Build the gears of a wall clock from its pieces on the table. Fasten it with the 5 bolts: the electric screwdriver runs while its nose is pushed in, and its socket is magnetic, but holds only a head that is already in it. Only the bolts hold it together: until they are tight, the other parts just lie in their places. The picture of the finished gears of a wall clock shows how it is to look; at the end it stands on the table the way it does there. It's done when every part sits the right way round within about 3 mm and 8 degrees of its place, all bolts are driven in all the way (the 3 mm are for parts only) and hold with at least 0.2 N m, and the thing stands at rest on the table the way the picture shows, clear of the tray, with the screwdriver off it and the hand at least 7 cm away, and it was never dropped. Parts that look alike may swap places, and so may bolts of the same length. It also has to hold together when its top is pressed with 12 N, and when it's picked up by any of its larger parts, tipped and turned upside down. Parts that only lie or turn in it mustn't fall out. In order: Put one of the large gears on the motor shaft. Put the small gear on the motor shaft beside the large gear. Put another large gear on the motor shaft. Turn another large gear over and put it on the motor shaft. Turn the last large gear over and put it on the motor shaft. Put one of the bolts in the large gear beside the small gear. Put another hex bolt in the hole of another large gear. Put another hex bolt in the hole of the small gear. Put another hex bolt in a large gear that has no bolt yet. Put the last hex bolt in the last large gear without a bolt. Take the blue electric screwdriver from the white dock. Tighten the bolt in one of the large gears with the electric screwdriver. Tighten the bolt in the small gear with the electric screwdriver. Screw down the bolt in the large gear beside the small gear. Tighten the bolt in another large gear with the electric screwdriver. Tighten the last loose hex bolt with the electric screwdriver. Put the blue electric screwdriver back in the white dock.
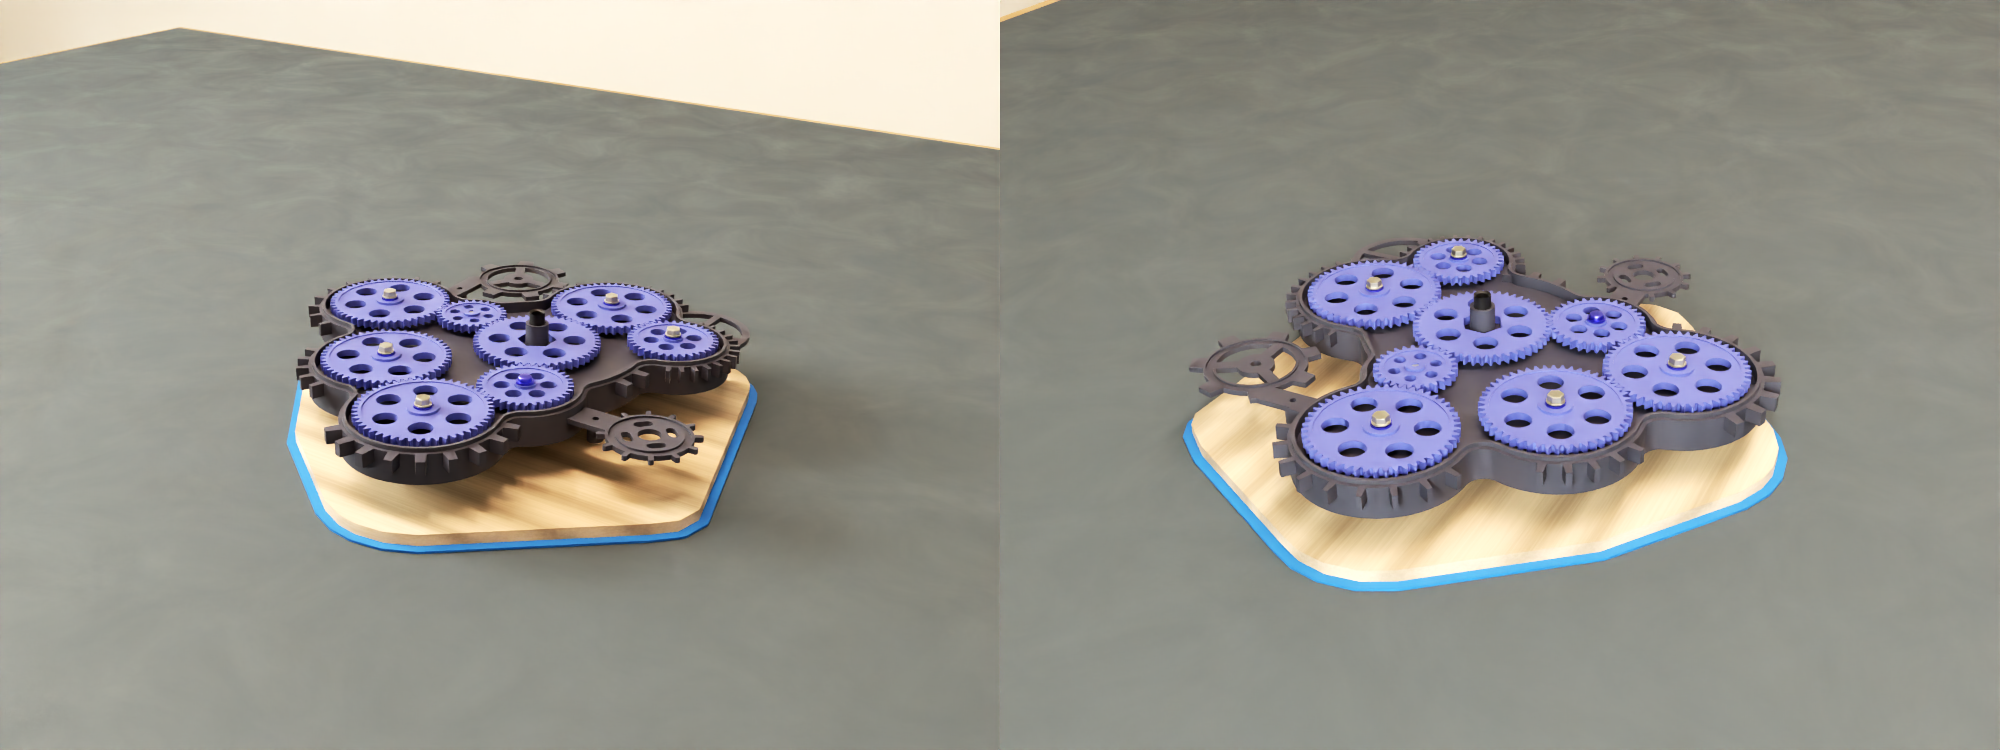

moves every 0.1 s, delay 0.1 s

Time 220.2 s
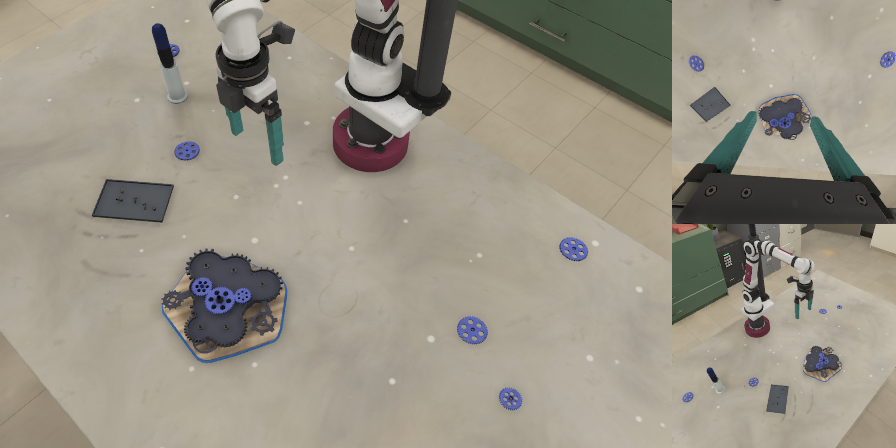C555 R471677409500600500573500432080

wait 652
R501500499
R507502497500497500500
R515505493500493500500
R525509488500489500500
R533513484501486500497
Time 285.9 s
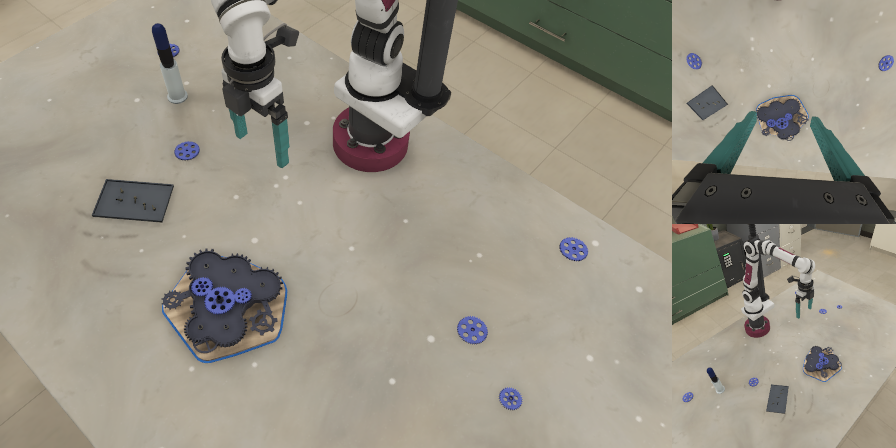C555 R474678407499600500576500435080

R540518481501483500500
R544521479500482500496
R545523479500481499500
R544524479500481499500
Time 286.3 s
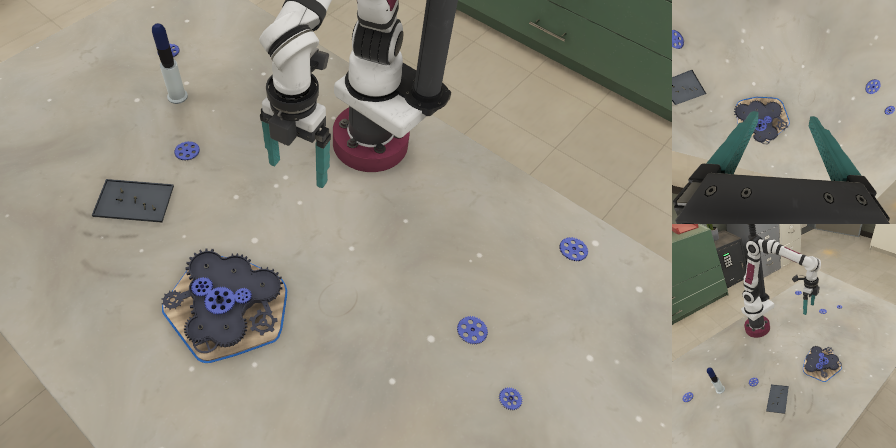C555 R490685400498600501589502454075

R544526479499482499500
R544527480499483499500
R544529482499483499500
R543530483499484499497
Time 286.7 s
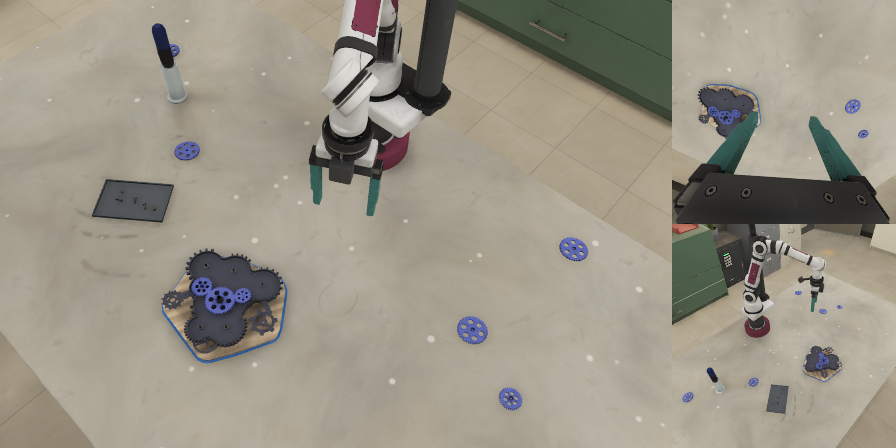C555 R508696391497600501597503478075

R542533483499484498507
R541535482499484498505
R540535482499484499500
R540535482499485499500
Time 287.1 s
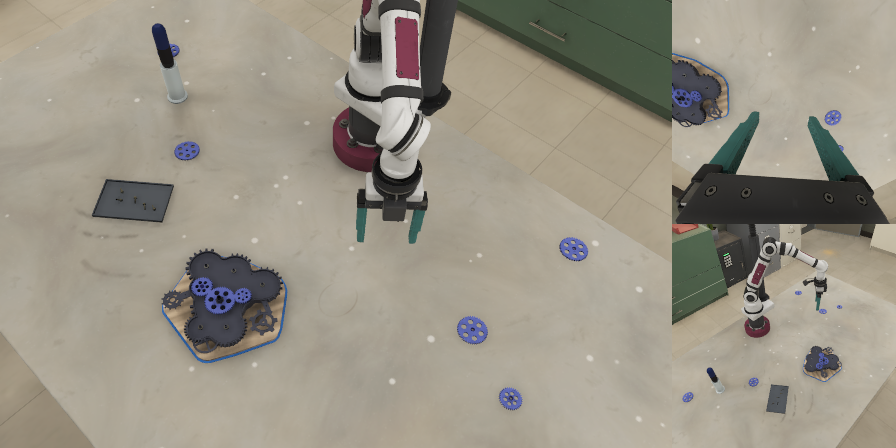C555 R525709384498600501600502501072

R539535483499486498500
R538536485499486498500
R538537484499486499500
R538539484499486499497
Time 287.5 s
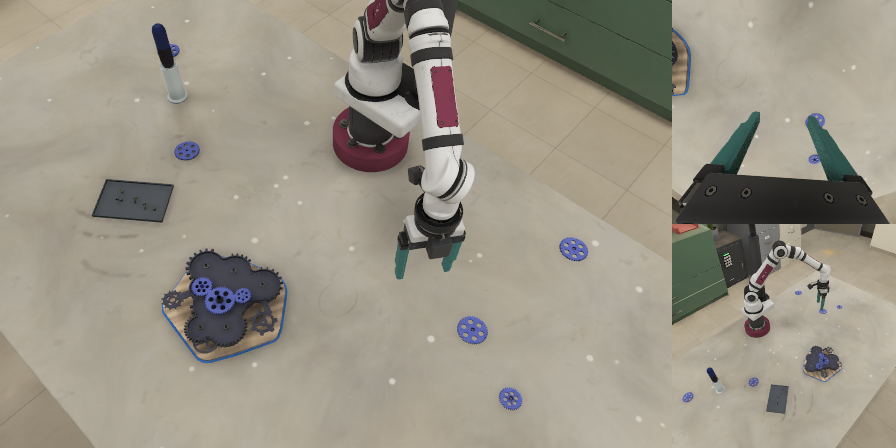C555 R541724378498600501598502521070

R537539484499486498500
R535539484498487498500
R532536486498489498500
R527531489499490499500
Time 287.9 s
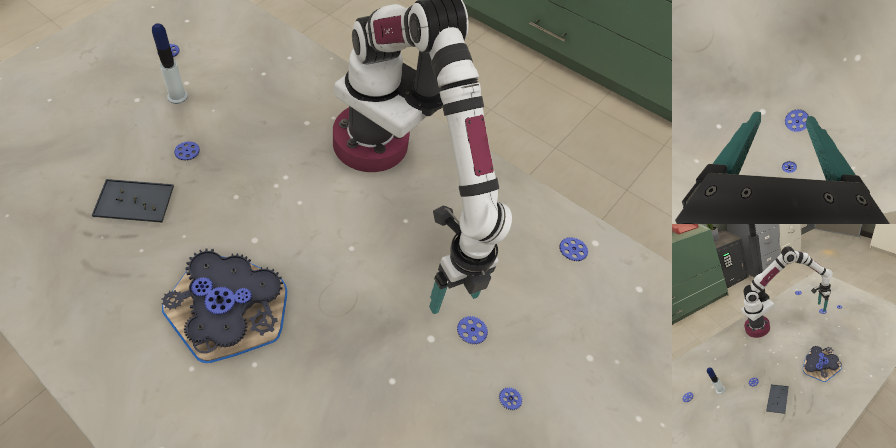C555 R554737372498600501593501538067

R519523492499493499500
R512515495499495499500
R506507497
hold
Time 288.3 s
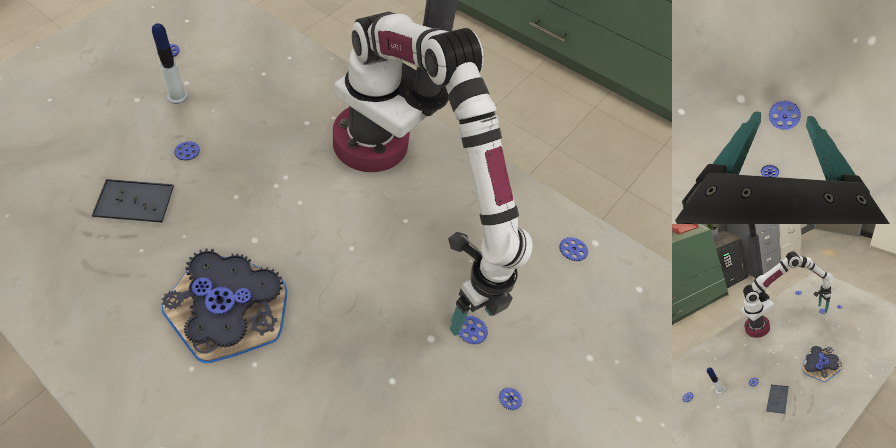C555 R564750369499600500587501550067

hold
hold
hold
hold
hold
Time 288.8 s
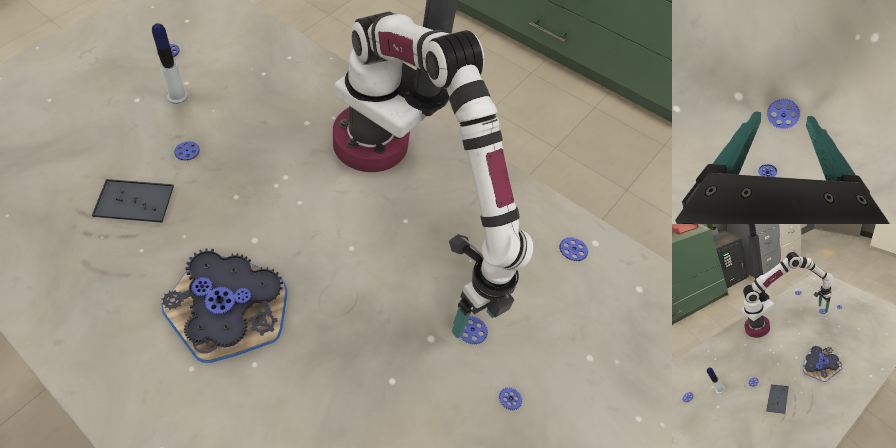C555 R565750368499600499586501550067

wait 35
R500501500
R500505499
R501509498
R501510497
R501509498
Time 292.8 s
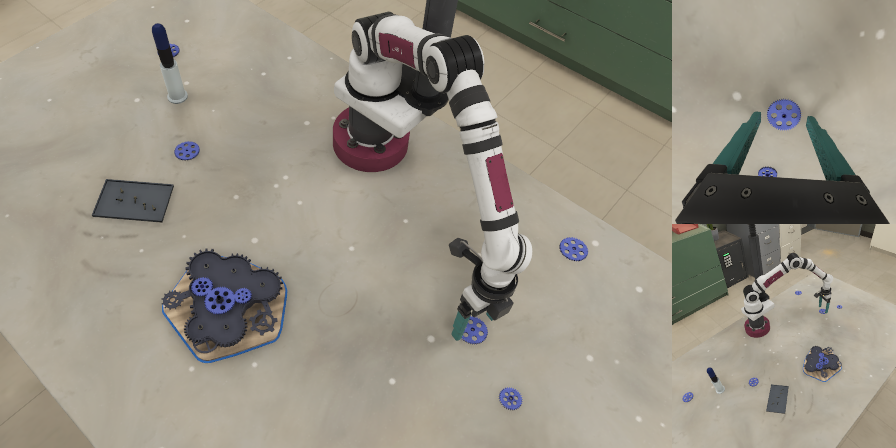C555 R565752367499600499586501550067

R500508499
R500507500500500499496
R500505500
hold
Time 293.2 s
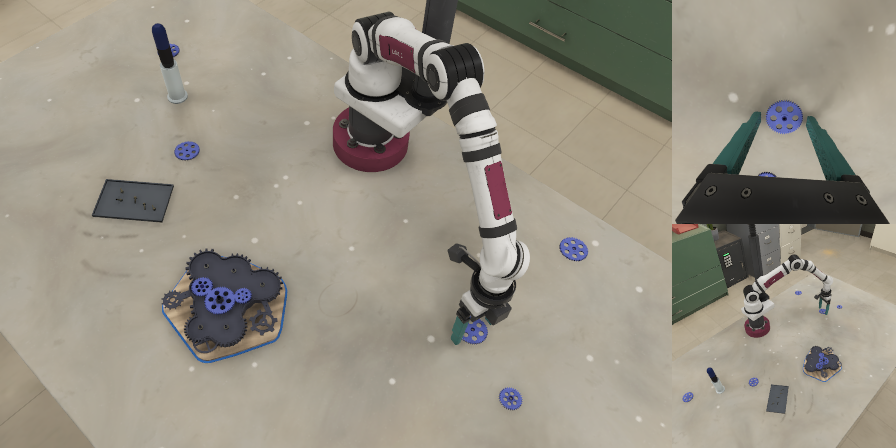C555 R565756367500600500587500550067

R500500500500500500496
hold
R500500500500500500496
hold
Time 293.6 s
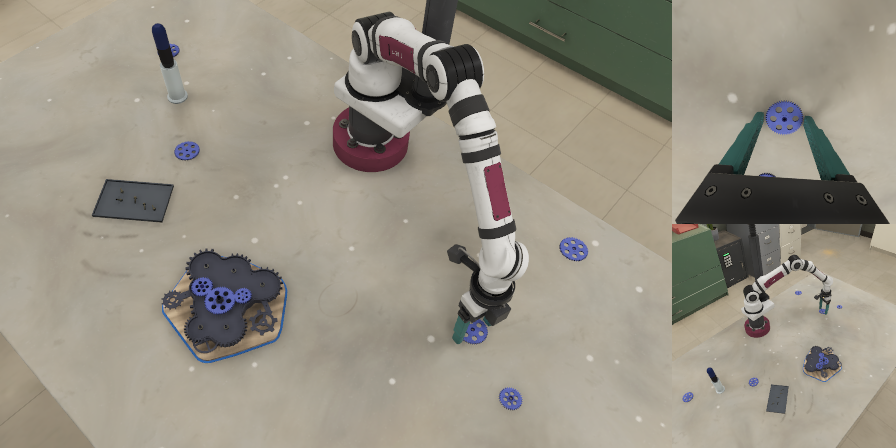C555 R565756367500600500587500550055

R500500500500500500496
hold
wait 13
R500494500
R498486500
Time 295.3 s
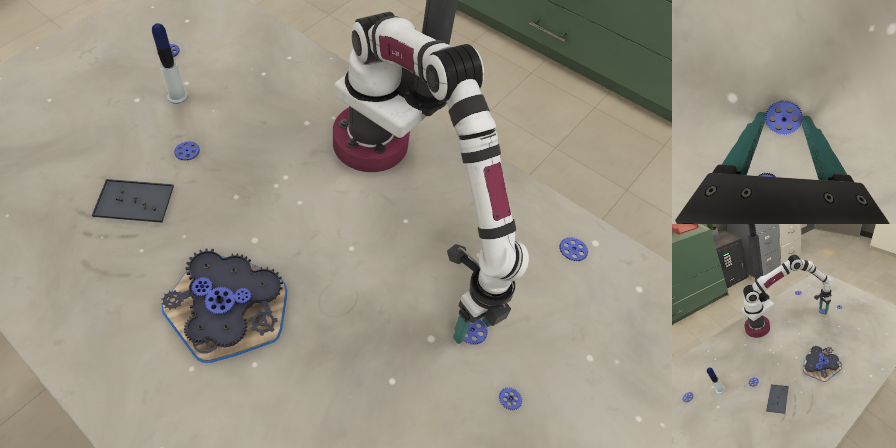C555 R565756367500600500587500550055

R487480500
R473477500500499501500
R459477500
R448479499501498501500
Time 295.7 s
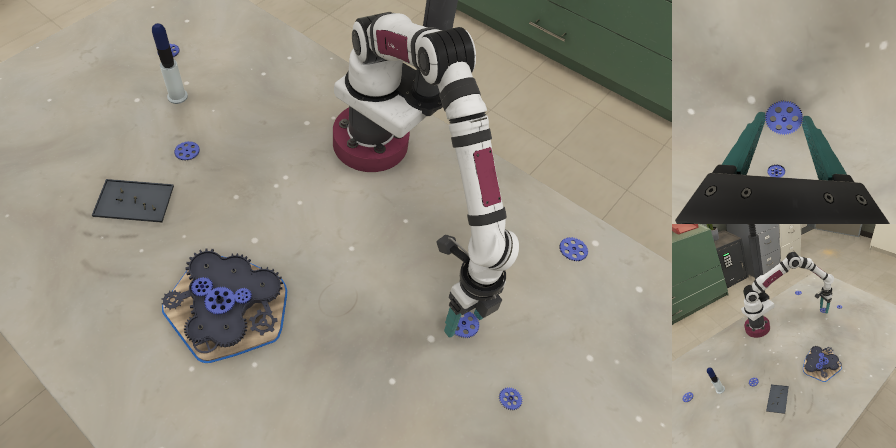C555 R558747367500600499586500551055

R444482499
R444484499501498501500
R445485499
R445487500500498501500
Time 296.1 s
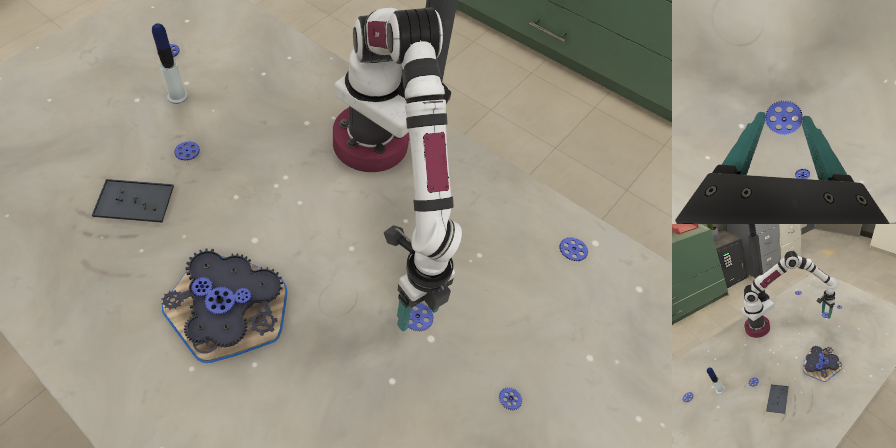C555 R538741367501600499585500553055

R444488499500498501500
R443491498501498501500
R442492498
R442494499500498501500
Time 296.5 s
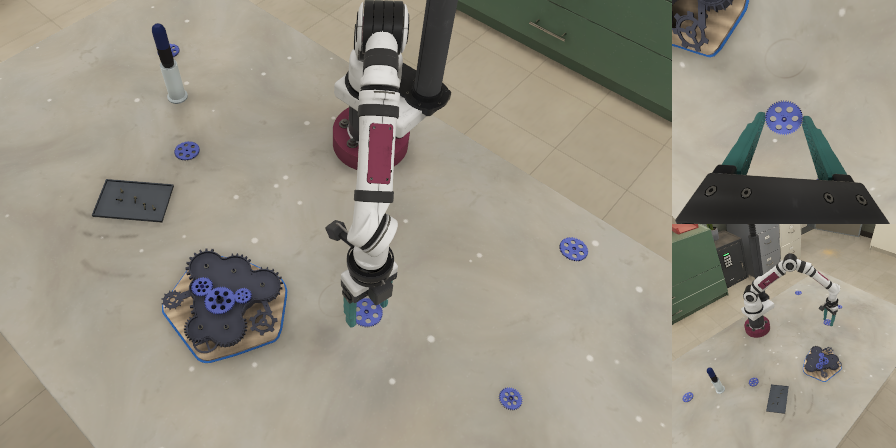C555 R513735366501600500583499555055

R443497499
R443501499500499501500
R442504499500499501500
R442505499500498501500
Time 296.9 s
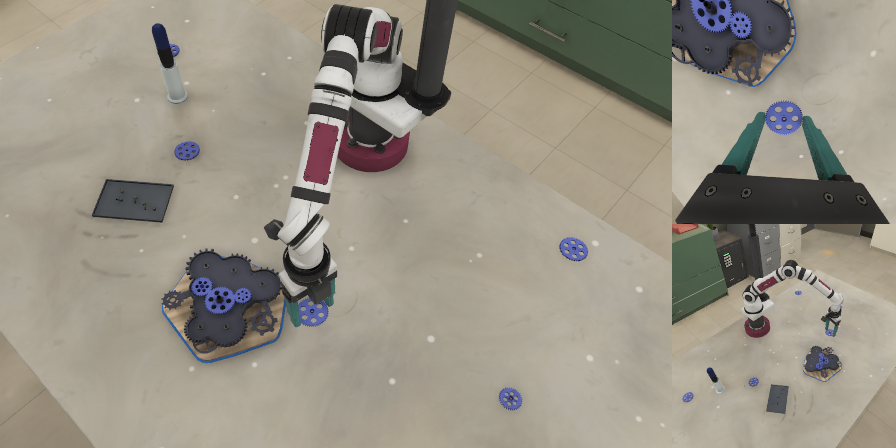C555 R490734366501600500582499557055

R442507499
R442510500500498501500
R445512500
R450514500499499501500
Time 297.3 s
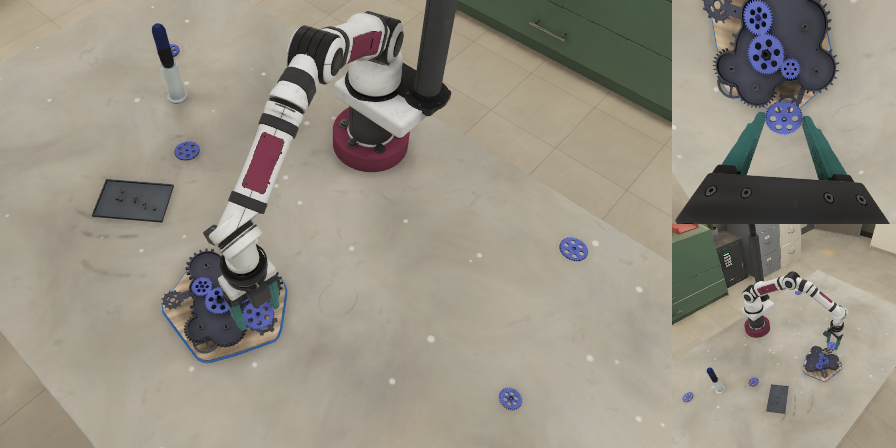C555 R469737366501600500581499559055

R464516500499499501500
R480517499
R492512499
R498506499
